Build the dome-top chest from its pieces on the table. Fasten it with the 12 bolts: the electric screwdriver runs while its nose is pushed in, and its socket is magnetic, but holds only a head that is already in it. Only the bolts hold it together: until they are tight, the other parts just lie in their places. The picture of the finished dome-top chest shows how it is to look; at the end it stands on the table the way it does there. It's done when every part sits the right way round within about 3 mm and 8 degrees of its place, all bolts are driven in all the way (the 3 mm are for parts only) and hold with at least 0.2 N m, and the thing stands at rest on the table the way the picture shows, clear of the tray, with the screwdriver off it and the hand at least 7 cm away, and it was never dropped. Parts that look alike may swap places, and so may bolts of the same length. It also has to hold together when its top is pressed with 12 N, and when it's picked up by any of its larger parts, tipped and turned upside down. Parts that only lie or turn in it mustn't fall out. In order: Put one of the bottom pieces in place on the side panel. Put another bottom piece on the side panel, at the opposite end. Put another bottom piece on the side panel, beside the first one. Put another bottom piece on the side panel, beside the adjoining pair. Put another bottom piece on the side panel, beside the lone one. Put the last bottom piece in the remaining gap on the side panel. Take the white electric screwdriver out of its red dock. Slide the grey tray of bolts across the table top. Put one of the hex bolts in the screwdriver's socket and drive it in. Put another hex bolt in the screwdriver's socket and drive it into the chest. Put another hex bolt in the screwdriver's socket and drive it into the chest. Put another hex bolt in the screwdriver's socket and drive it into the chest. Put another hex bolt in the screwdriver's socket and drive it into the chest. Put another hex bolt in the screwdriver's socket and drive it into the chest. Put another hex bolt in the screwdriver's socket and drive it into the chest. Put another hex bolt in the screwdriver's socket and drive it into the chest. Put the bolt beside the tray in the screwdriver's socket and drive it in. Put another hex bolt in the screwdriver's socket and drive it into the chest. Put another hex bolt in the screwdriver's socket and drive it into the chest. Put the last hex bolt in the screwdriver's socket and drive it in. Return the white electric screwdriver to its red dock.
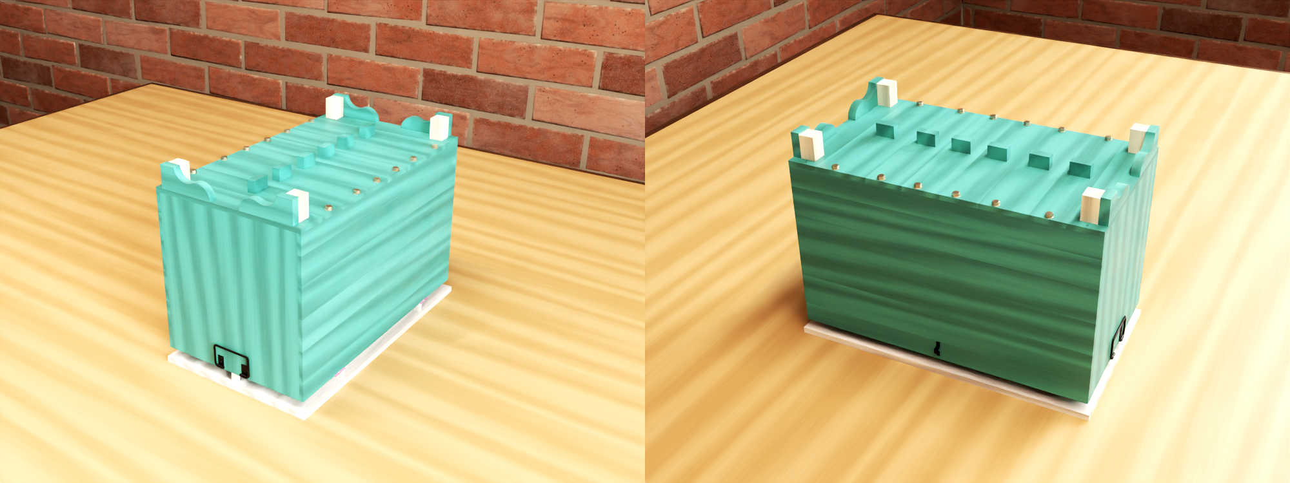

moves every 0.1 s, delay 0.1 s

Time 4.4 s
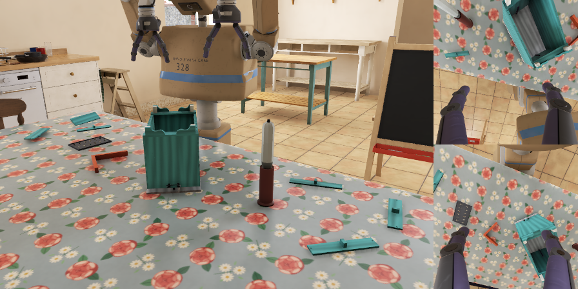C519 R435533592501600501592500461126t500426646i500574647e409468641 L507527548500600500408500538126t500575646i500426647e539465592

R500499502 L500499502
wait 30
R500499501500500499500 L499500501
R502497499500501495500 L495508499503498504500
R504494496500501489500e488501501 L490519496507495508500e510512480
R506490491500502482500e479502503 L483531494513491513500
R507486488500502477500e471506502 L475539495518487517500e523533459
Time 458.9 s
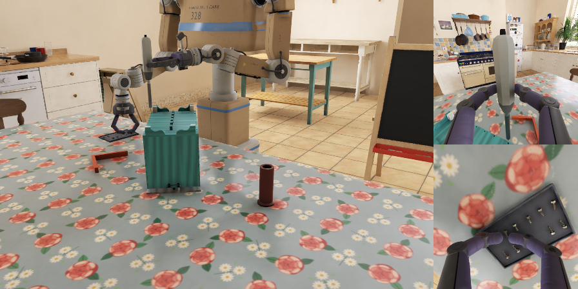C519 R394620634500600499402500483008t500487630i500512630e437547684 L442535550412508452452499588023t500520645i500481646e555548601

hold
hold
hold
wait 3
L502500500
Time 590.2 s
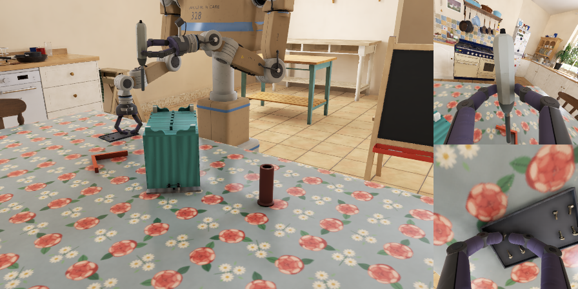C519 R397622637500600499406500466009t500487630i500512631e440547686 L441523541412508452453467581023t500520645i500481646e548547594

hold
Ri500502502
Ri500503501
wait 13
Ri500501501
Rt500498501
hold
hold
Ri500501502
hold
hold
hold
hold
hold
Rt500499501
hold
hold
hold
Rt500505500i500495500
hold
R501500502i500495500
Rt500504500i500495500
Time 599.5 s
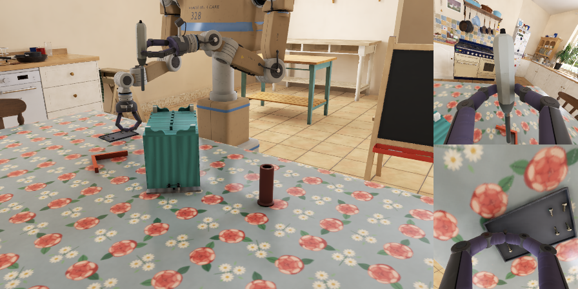C519 R397618637500600500406500466000t500492630i500506630e441548687 L441523541412508452453467581023t500520645i500481646e548547594

R501477499498501501500 L502496500504499500500
R503464497496501501500 L503495499505499501500
R505454493494501502500 L504496498506498501500
R509449489492501502500 L504496498507498501500
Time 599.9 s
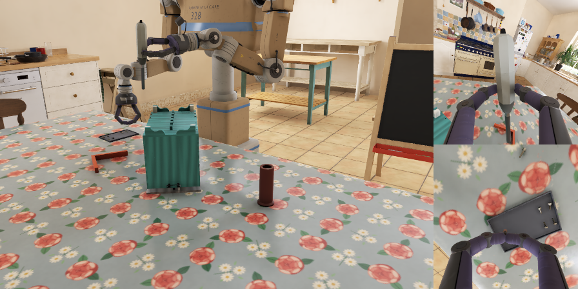C519 R397608636498600495406497467000t500492629i500506630e441548689 L441522540413510452452462579023t500520645i500481646e547547594

R513450484491502502500 L505497498508498500500
R517453476489502502500 L505498497509497500500
R519459469488502502500 L506499496509497501500
R522465464487502502500 L506499496508497501500
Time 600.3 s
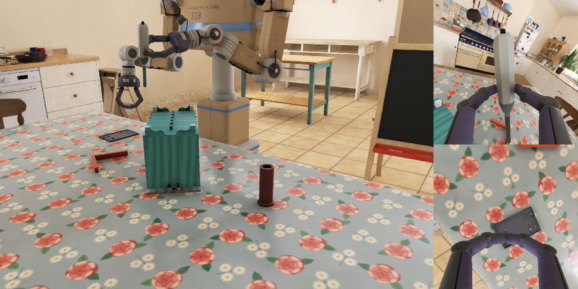C519 R403587626494598480405488471000t500492629i500506630e443548691 L443522539415516450449451571023t500520645i500481646e545546594

R523470461486502503500 L506500496508497500500
R524474459485503503500 L505500498508497500500
R524477458485503502500 L505500498509497501500
R524480457485502502500 L506500498509497501500
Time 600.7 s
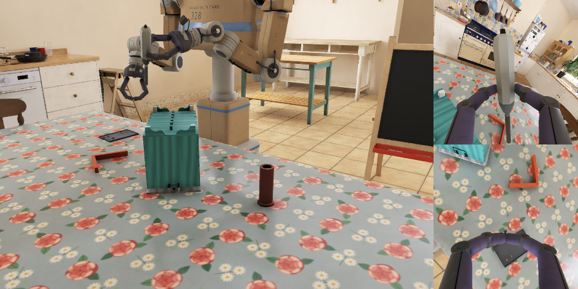C519 R411578612490593464405480477000t500492629i500506630e443548689 L445523537417521449447444564023t500520645i500481646e544546595

R526481456485501502500 L506501498508497501500
R526481455486502502500 L505502498508497501500
R526481457486502502500 L505503499508496501500
R525480456486501502500 L504502500508496500500e496499500
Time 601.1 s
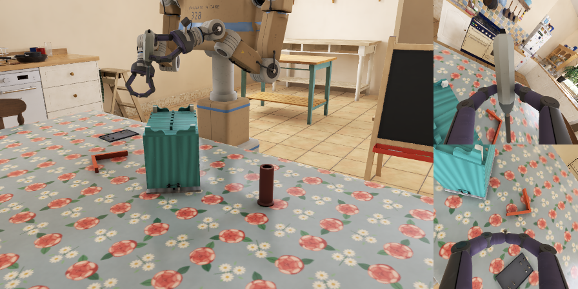C519 R422570593486584447405474484000t500492629i500506630e441547685 L447524536418526448445436554023t500520645i500481646e543546595

R525479456487501502500 L504502501508497500500
R523477458488501502500 L503501501507497501500
R519477462490501501500 L502502503506497501500
R514479471492500500500 L500503505504498500500
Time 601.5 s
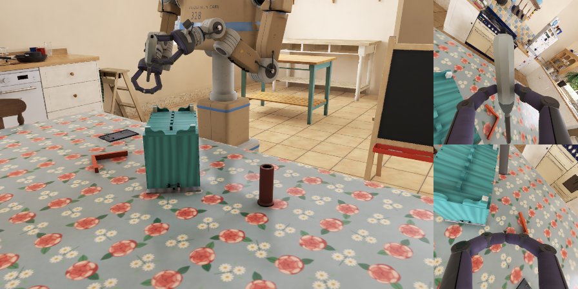C519 R432561573483573433405469491000t500492629i500506630e434543673 L448527536421531447443430543023t500520645i500481646e542546597

R509484482495500500500 L499503506
R504491492 L499502506
R502496498 L499501506
hold
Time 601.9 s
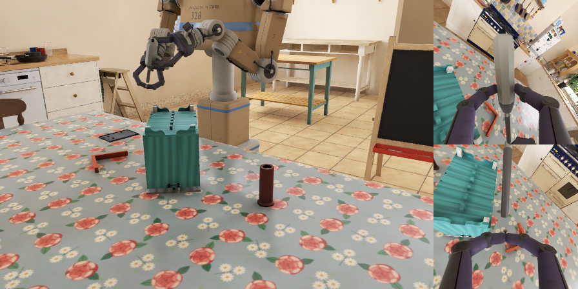C519 R434557568482570431405469493000t500492629i500506630e434541668 L448528537421532447443429542023t500520645i500481646e542546598

hold
hold
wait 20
Ri500494497
hold
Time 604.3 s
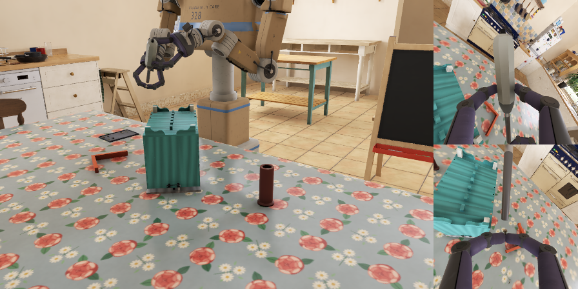C519 R434557568483570430405469492000t500492629i500506630e434541668 L448528538421532447443429542023t500520645i500481646e542546599

hold
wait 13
L499500503i500540476
L498502504
L497504505
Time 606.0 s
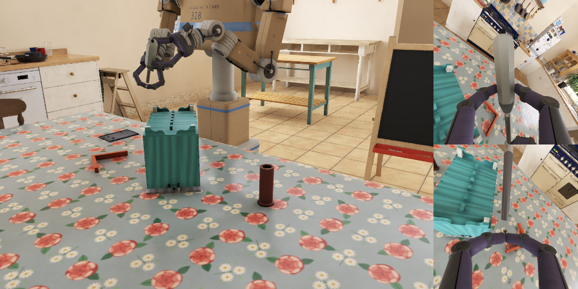C519 R434557568483570430405469492000t500492629i500506630e434541668 L447529538421532447443429542023t500520645i500481646e542547599

L497503505
L498502504
R500498501 L499501504
hold
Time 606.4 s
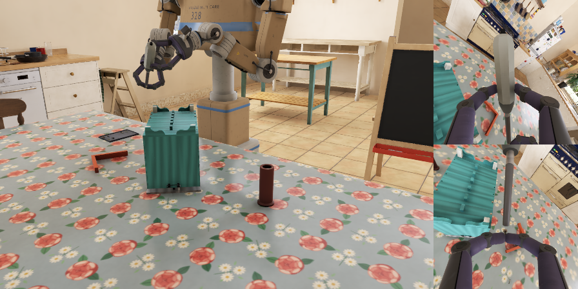C519 R434557568483570430405469492000t500492629i500506630e434541668 L446531539421532447443429542023t500520645i500481646e542547601

hold
R501498502
hold
hold
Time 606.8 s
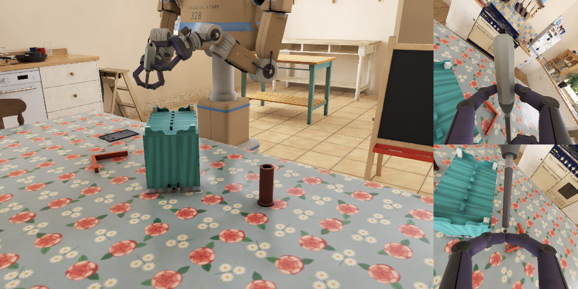C519 R434557568483570430405469492000t500492629i500506630e434541668 L446531540421532447443429542023t500520645i500481646e542547601

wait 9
L501498503
L500499504
L500499505
L499500505
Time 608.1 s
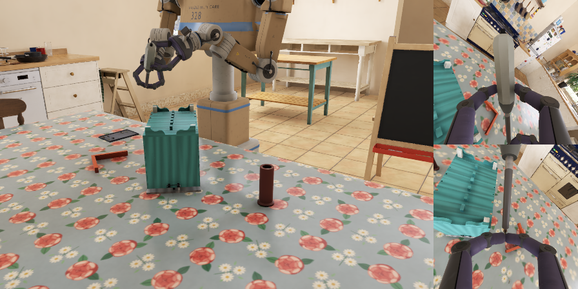C519 R434557568483570430405469492000t500492629i500506630e434541668 L446531540421532447443429542023t500520645i500481646e542547601

L500500504
L499501504
L500501504
L500500504
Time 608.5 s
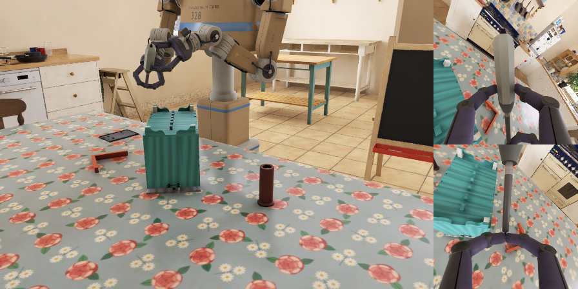C519 R434557568483570430405469492000t500492629i500506630e434541668 L445532541421532447443429542023t500520645i500481646e542547602

L500500504
hold
R501499500
hold
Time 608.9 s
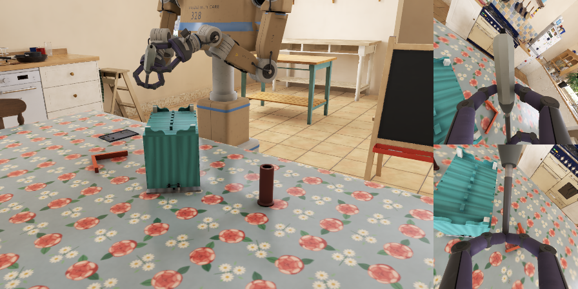C519 R434557568483570430405469492000t500492629i500506630e434541669 L445533542421532447443429542023t500520645i500481646e542547603

hold
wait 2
Le486498523
Ri500493496
hold
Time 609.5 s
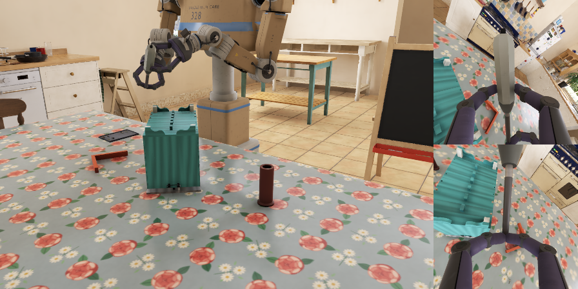C519 R434558568483570430405469492000t500492629i500506630e435541668 L445533542421532447443429542023t500520645i500481646e539546609

hold
hold
hold
L500498502
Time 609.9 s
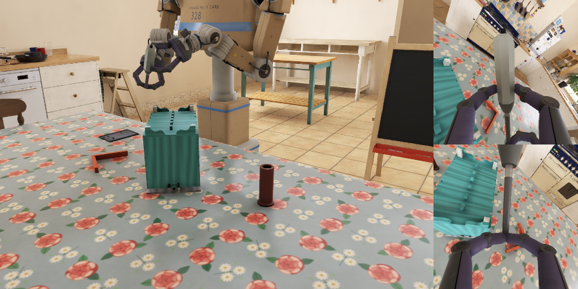C519 R434558568483570430405469492000t500492629i500506630e435541668 L445533542421532447443429542023t500520645i500481646e539546609

hold
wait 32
Rt500503498i500494497
Rt500501499i500498499
Rt500499500i500501500
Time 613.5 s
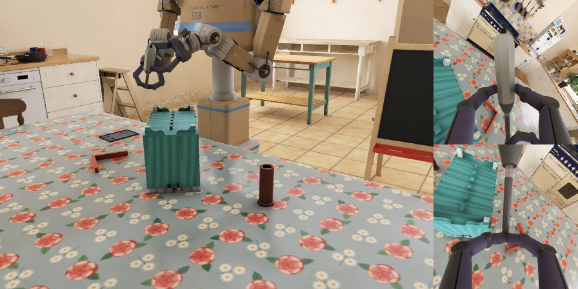C519 R434558568483570430405469492000t500492630i500506630e435541668 L445533542421532447443429542023t500520645i500481646e538546609

Rt500497500i500503500
Rt500495500i500506500
Rt500495500
hold
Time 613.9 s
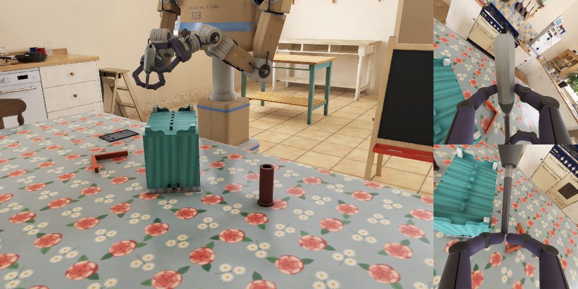C519 R434558568483570430405469492004t500489629i500509630e435541668 L445533542421532447443429542023t500520645i500481646e538546609

Rt500498500
R500499502t500500501i500502500 L501497501
R497504508501502498500 L502494497
R494511516501505495500 L504491493499500501500
